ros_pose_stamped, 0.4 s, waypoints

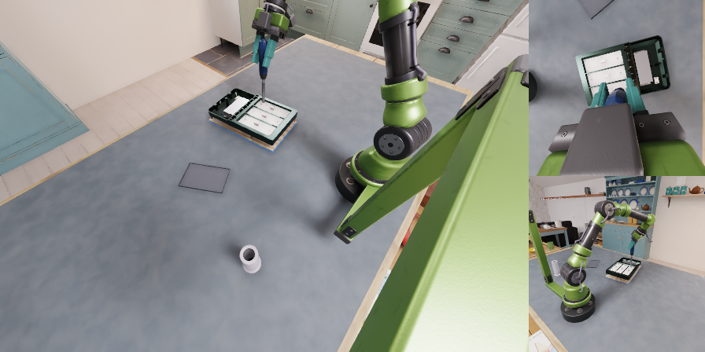R 464 -25 227, -3 49 -87, 100 9 1, 33. Camera 27 448 533, 36 -41 -84, -75 -67 0
pose: {position: {x: 0.4640, y: -0.0248, z: 0.2271}, orientation: {x: -0.651, y: -0.715, z: -0.175, w: 0.183}}
gripper: {position: 0.0326}

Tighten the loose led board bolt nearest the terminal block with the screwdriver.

pose: {position: {x: 0.4746, y: -0.0230, z: 0.2335}, orientation: {x: -0.651, y: -0.716, z: -0.175, w: 0.183}}
gripper: {position: 0.0002}
